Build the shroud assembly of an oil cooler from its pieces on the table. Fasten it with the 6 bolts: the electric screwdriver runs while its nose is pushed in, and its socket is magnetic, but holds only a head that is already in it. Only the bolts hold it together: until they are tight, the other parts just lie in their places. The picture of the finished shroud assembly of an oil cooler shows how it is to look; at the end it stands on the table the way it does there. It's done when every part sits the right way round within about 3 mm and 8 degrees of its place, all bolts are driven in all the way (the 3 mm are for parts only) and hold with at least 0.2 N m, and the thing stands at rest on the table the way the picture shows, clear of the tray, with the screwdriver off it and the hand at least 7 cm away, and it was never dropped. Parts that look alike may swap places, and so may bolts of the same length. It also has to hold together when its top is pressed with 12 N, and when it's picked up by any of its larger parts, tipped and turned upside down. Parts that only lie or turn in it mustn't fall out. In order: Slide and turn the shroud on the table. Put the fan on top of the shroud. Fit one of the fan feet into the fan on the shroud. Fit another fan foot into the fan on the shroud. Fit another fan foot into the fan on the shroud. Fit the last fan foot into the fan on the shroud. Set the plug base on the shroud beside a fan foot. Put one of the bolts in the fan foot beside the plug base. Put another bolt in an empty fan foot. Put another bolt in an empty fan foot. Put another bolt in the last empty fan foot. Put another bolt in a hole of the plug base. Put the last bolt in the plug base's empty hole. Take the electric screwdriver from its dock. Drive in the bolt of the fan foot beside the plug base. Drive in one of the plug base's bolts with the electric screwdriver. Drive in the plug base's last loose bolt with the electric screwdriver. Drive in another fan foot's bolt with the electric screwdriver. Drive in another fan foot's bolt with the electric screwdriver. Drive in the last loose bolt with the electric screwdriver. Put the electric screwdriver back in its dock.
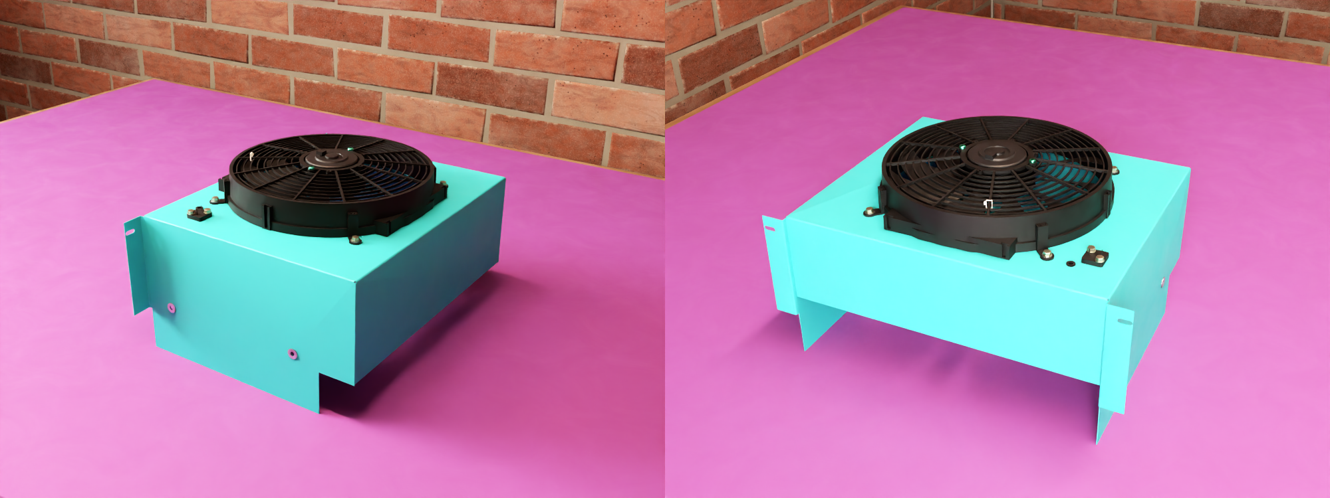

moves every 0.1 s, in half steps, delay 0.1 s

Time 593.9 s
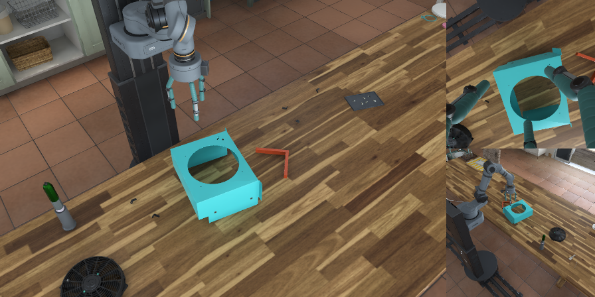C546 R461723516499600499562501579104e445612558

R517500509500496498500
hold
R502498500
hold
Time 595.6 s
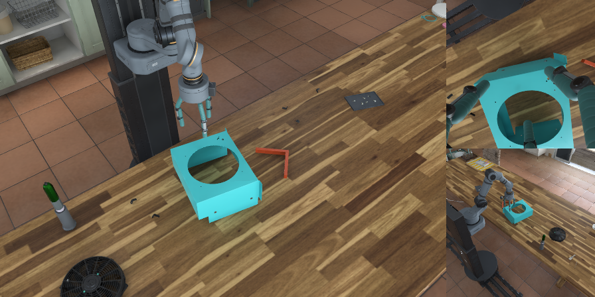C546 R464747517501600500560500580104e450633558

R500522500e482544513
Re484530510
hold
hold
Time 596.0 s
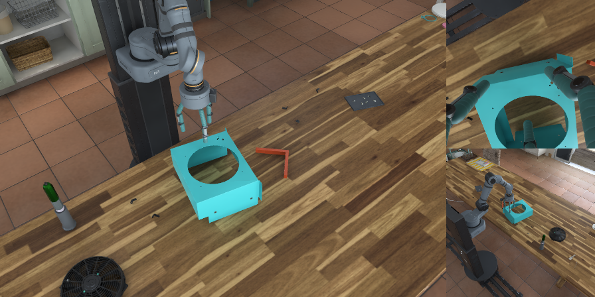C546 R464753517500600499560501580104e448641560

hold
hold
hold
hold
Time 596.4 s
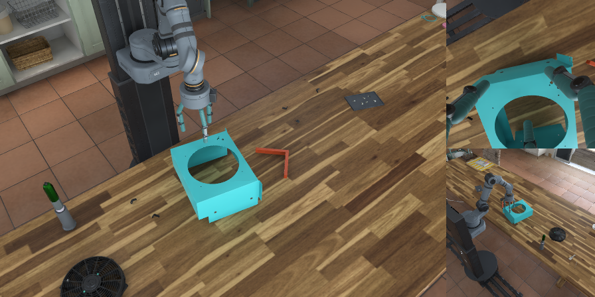C546 R464752517500600500560500580104e447642560

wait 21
R500506500
R500514500
R500528502
R500544502
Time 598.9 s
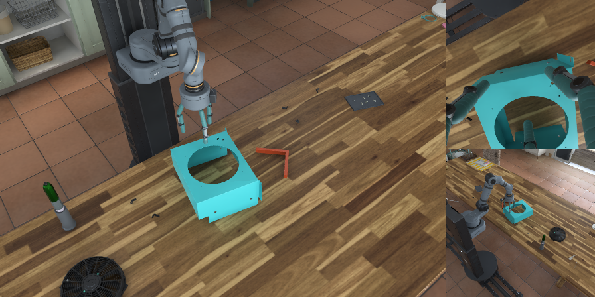C546 R464754517500600499560500580104e448642559

R500552502
R500548500
R498540500
R498532500
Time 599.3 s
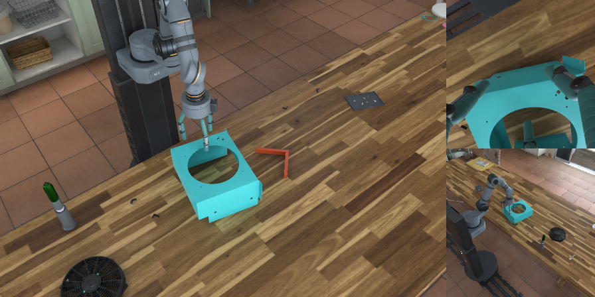C546 R464764518500600500560500580104e450646553

R500524500
R502516500
hold
R500502500
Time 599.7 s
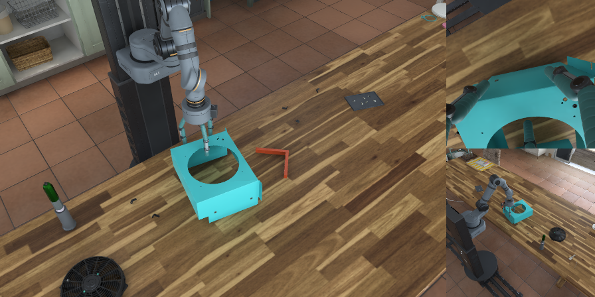C546 R464770518500600500560500580104e452648550

hold
R500500500500500500460
R500500500500500500460
R500500500500500500460
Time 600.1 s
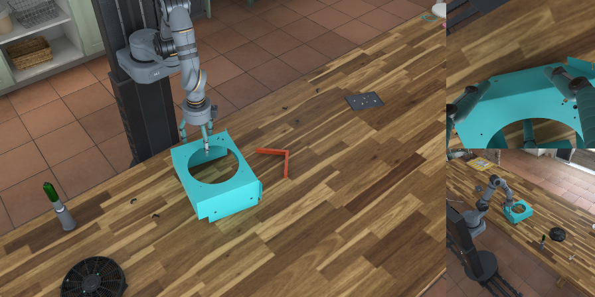C546 R464770518500600500560500580096e452648550

R500500500500500500460
R500500500500500500463
hold
hold
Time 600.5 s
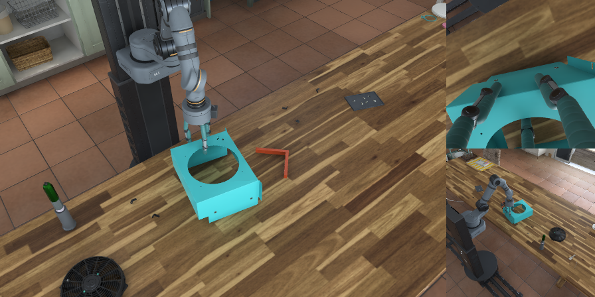C546 R464770517500600499560500580065e452648550

hold
hold
hold
hold
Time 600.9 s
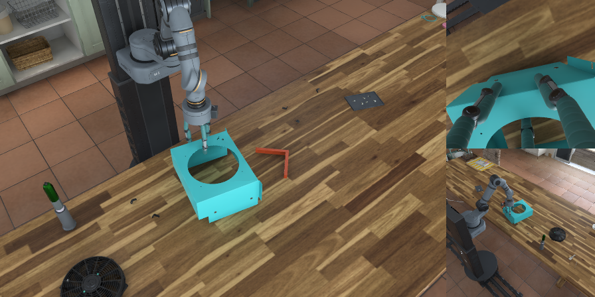C546 R464770517500600500560500580064e452648549

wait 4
R498500502500498500500
R491502503500494500500
R483502503498488500500
R467502503498478500500
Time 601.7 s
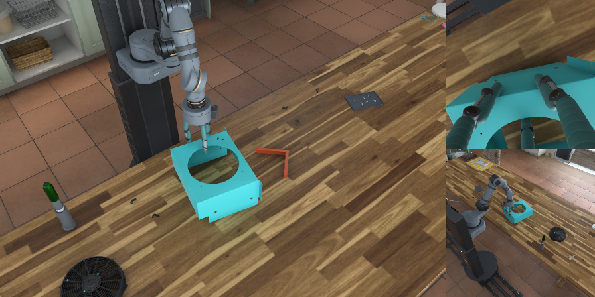C546 R464770517500600500559500581064e451648549

R453504503498470500500
R441504499498462500500
R438504496498458500500
R438506494498456498500
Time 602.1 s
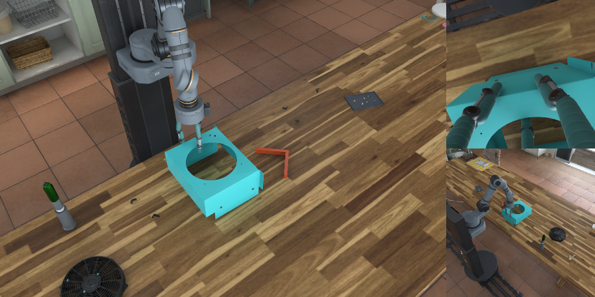C546 R456770519499600501540500592064e446647548

R442506493498456498500
R445506489498456498500
R448506486498458498500
R450504482498458498500
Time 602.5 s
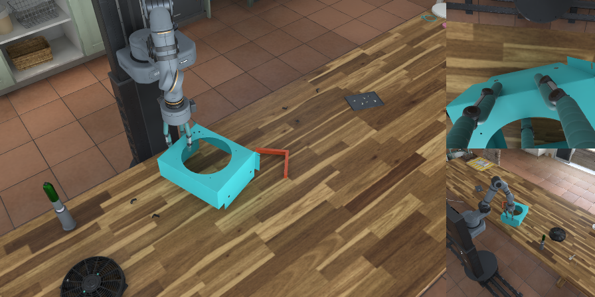C546 R444770518499600501507499600064e438646546

R454502481498458498500
R459502477498458498500
R463502478498456498500
R467502477498456498500
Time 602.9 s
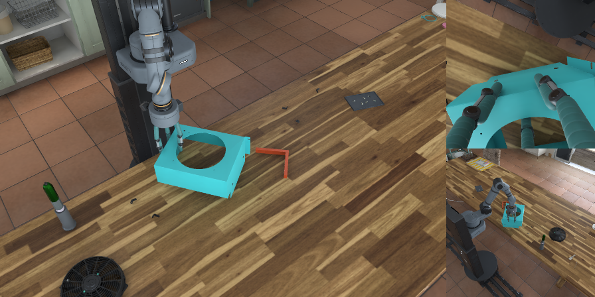C546 R434770515499600501475499597064e431645544

R471502477499456496500
R477502476499456496500
R483502479498454498500
R487502478498456498500
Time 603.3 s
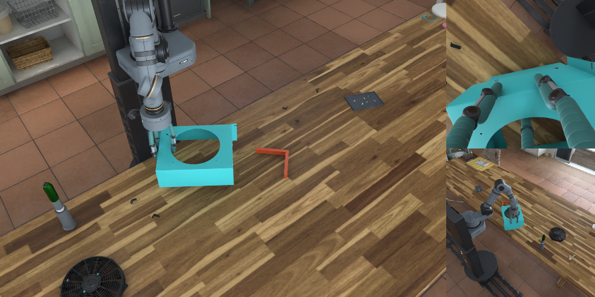C546 R428770511499600500446499584064e426646541

R491502482501452496500
R495502483501452496500
R498502486500456498500
R502502486502460498500
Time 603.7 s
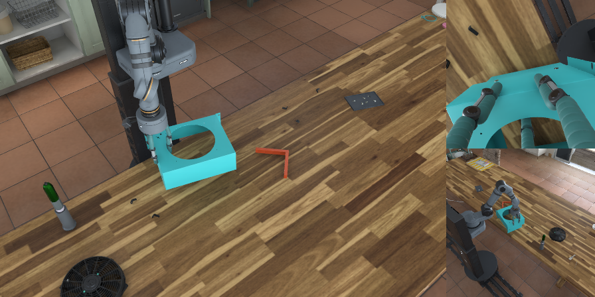C546 R425770507499600499422499562064e423647539

R502496490503464496500
R503496496503472496500
R502498498501486496500
hold
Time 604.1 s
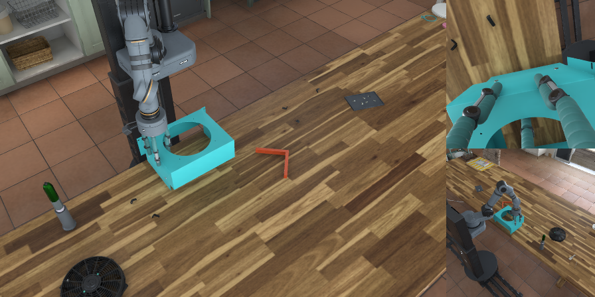C546 R425770504498600499409499541064e422647538

hold
hold
hold
hold
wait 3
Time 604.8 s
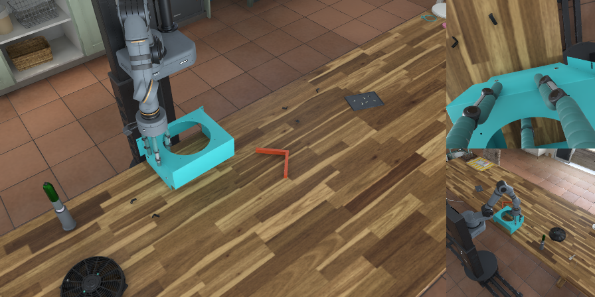C546 R426770504499600499408499539064e422647538

hold
hold
hold
hold
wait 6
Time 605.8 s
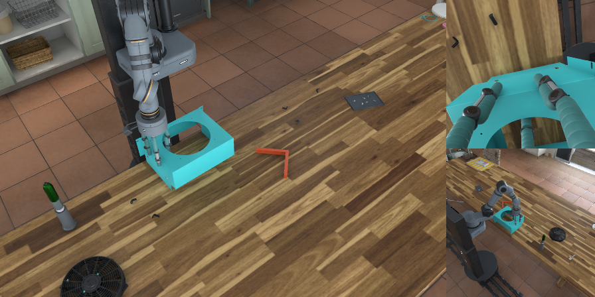C546 R426770504499600499408499539064e422647538

hold
hold
hold
hold
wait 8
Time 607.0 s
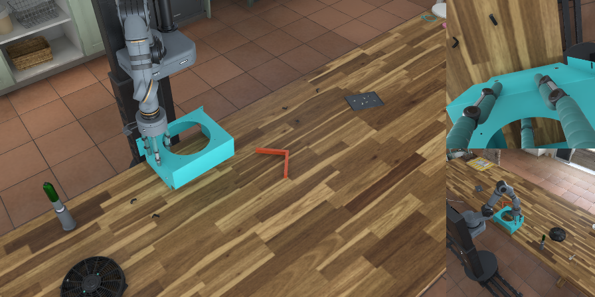C546 R425770504499600499408499539064e422647538

hold
hold
hold
hold
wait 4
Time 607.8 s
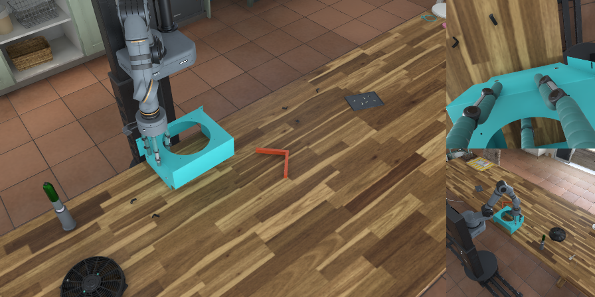C546 R426770504499600499408499539064e422647538

hold
hold
hold
hold
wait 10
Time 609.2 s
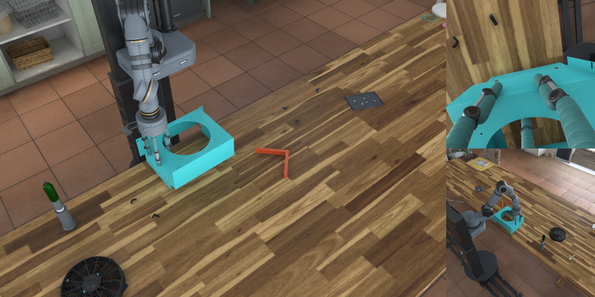C546 R426770504499600499408499539064e422647538

hold
hold
hold
hold
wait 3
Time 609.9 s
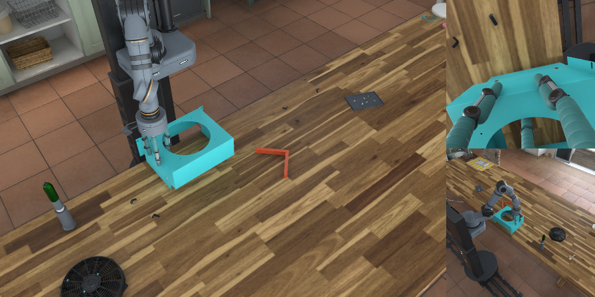C546 R425770504499600499408499539064e422647538

hold
hold
hold
hold
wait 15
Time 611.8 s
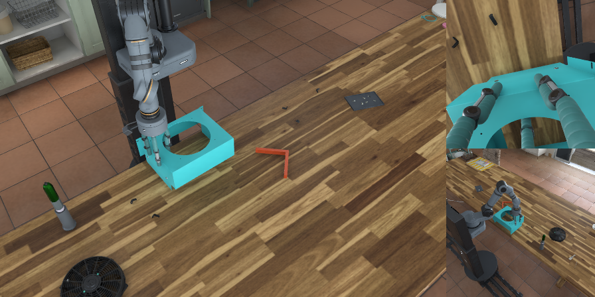C546 R426770504499600499408499539064e422647538

hold
hold
hold
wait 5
R502502502503500496532
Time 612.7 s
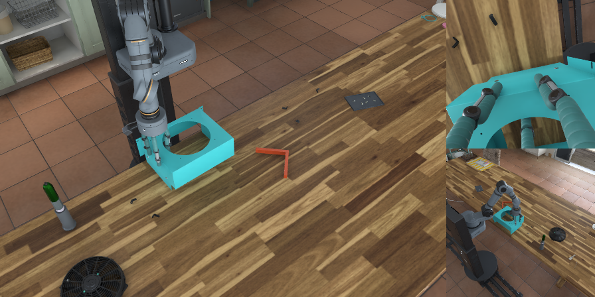C546 R425770504499600499408499539064e422647538

hold
hold
hold
hold
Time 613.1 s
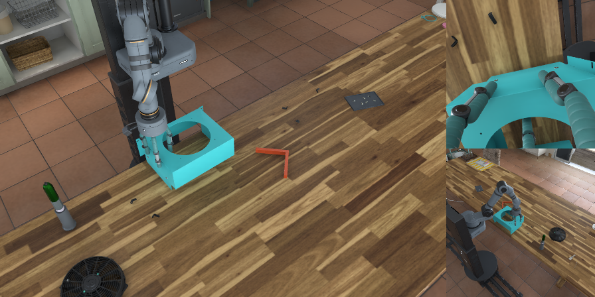C546 R426770505500600499408500539086e422647538

R500500500
hold
R500496500
R500488500
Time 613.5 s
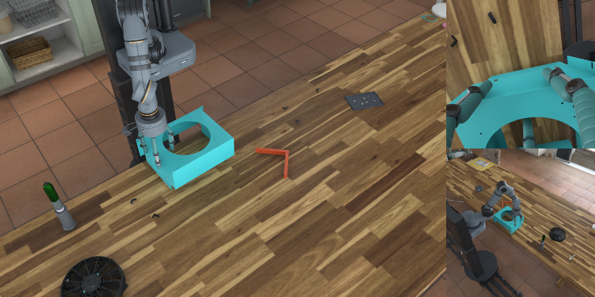C546 R426770505500600500408500539096e422647537

R502476500
R502466502
R503456496
R504448488500500502507
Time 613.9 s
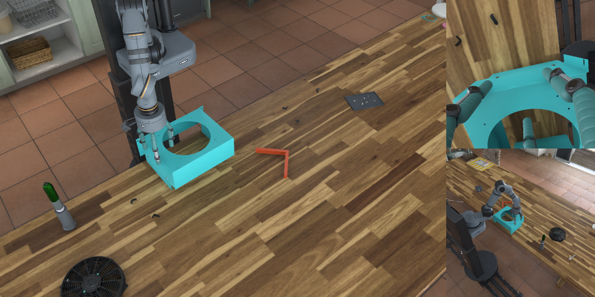C546 R426764505500600500408500539096e421645541

R513456470502502500500
R525468445502504500513
R532484426
R537496421500504500507
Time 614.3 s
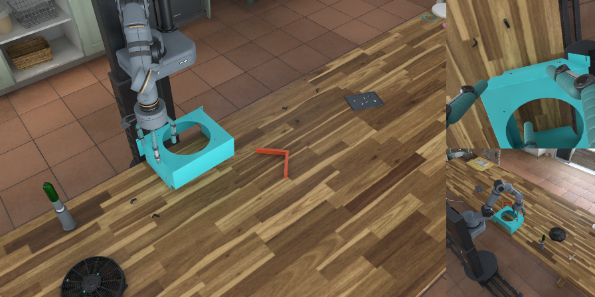C546 R429755496500600500409500541110e422644543

R534500428
R528500438498504500500
R519500454
R513500472
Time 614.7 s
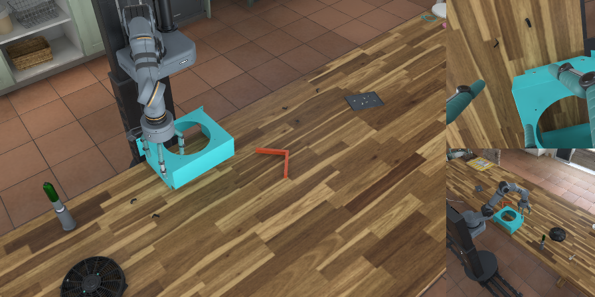C546 R436755481499600501410499544116e426652532

R506498485
hold
hold
hold
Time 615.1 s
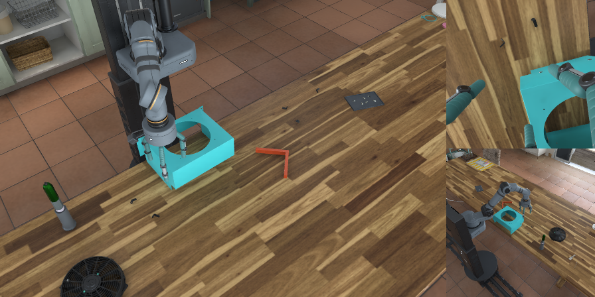C546 R438755479500600500410500544116e427654530

hold
B500497500
B500491500
B500482500
B500472500
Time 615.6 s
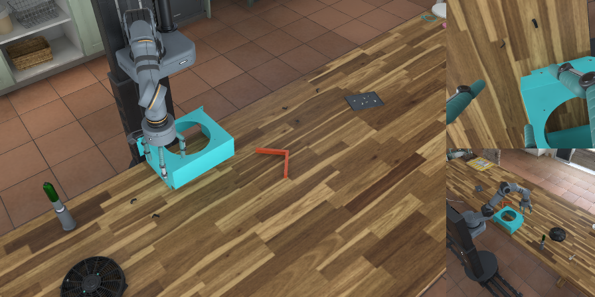C546 R437755478499600500410500544116e426654529

B500463500
B500456500
B500450500
B500444500
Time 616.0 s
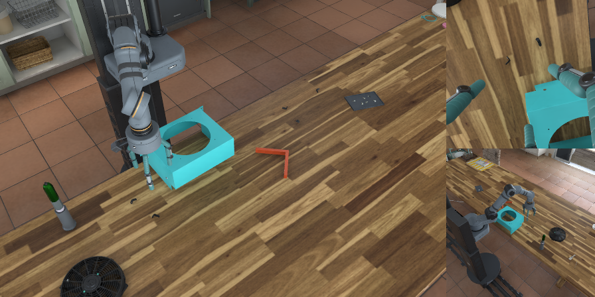C546 R424755469499600500410500544116e414654520

B500439499
B500435499
B500432500
B500431500
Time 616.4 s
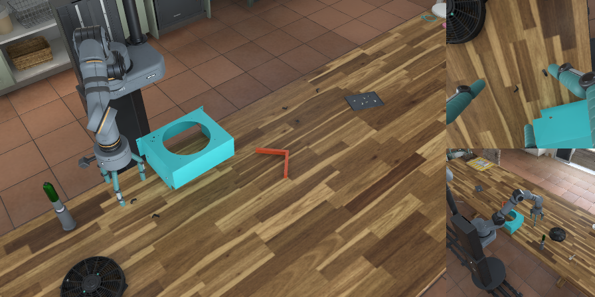C546 R403755453500600500410500544116e392654505

B500432500
B500434500
B500436500
B500440499
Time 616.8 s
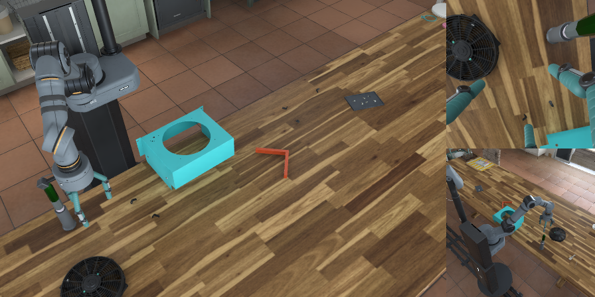C546 R378755435500600500410500544116e368654487

B501445499
B501450500
B500457500
B500465500
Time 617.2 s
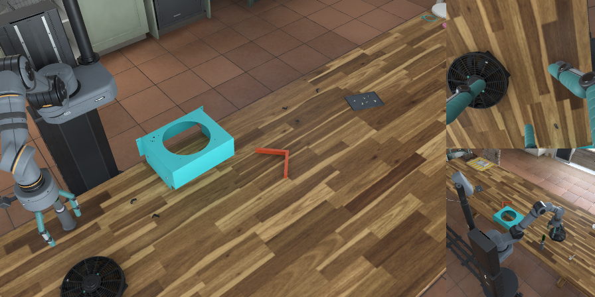C546 R358755420500600500410500544116e348654472

B500474500
B500483500
B500492500
hold
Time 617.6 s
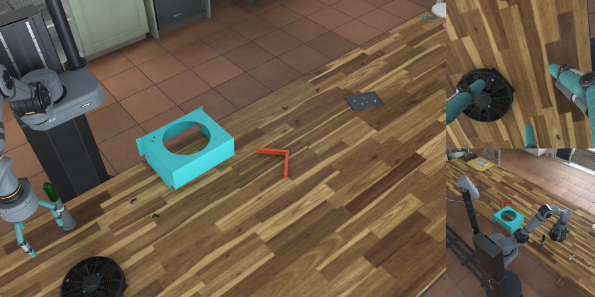C546 R348755413500600500410500544116e338654464

hold
hold
hold
hold
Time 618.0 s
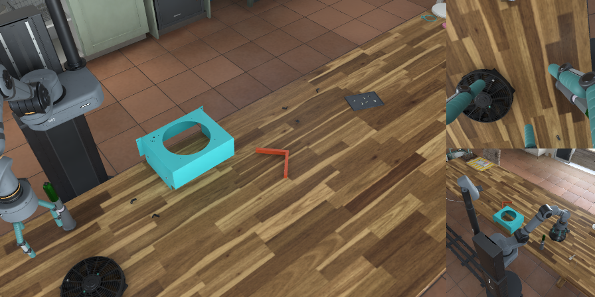C546 R348755413500600500410500544116e338654464

hold
hold
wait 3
R504506501
R508514499
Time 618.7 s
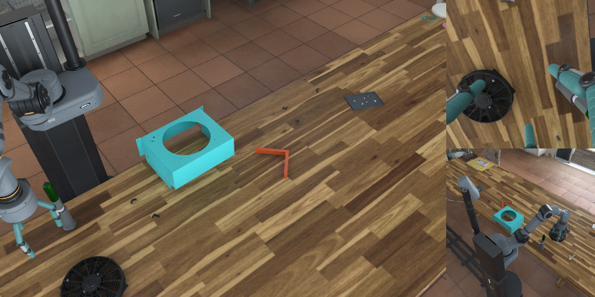C546 R348755413500600500410500544116e338654464

R510530498500502500506
R509548491
R506566489500504500510
R506578487500504500500
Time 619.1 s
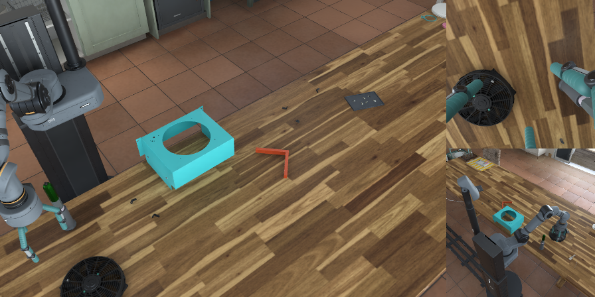C546 R350761412500600500411500545122e339657461

R508580489
R505570493498502500500
R501554496
R498536500
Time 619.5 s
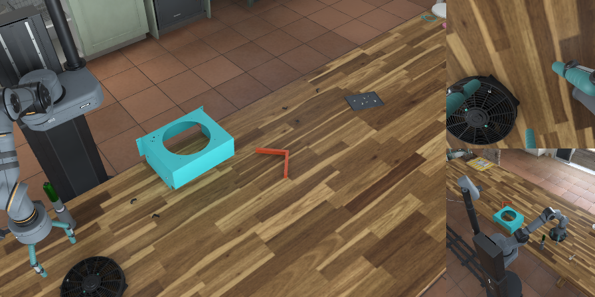C546 R351778410499600501412499547128e342667454

R500518500
R500506500
hold
hold
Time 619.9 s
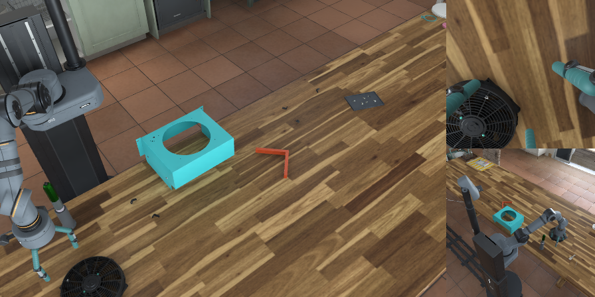C546 R351783410499600500412500547128e342669452

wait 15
R500506500
R500516498
R500530498
R500546498
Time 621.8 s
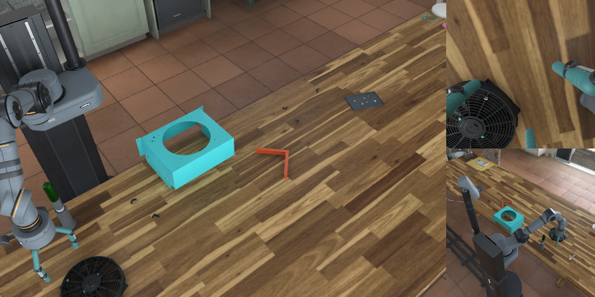C546 R351785410500600500412500547128e342670451

R500554498
R500554498
R504544499
R509530495
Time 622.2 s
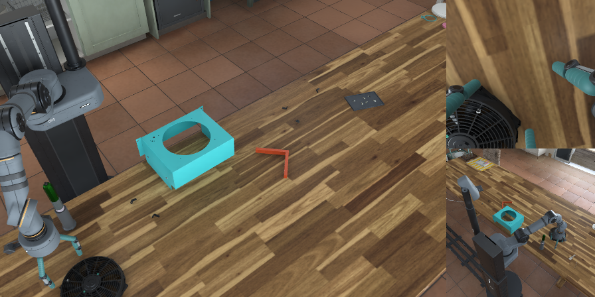C546 R351796409499600500412499547128e343678448

R511516494
R511504494
R509500495
R505500497
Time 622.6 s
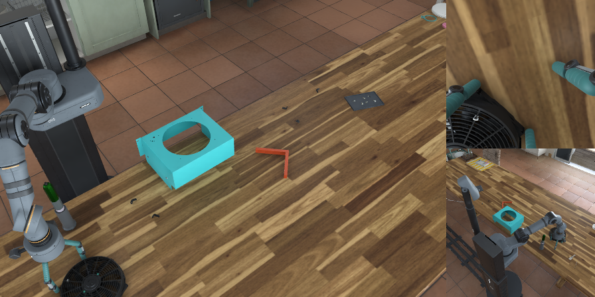C546 R353800408499600500412500547128e345682446

R502500498
R502500498500500498484
hold
hold
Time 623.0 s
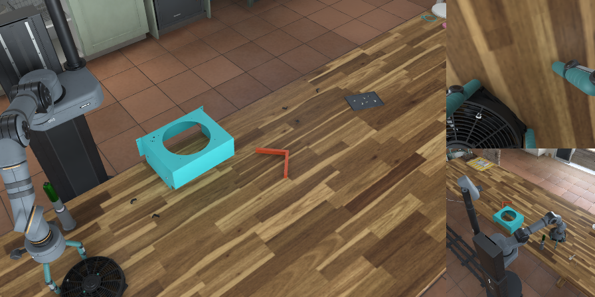C546 R354800408500600500412500547128e345683446

hold
hold
hold
hold
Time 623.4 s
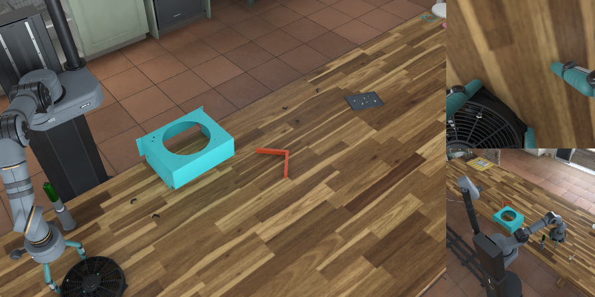C546 R354800407500600500412500547125e345683446

hold
hold
hold
hold
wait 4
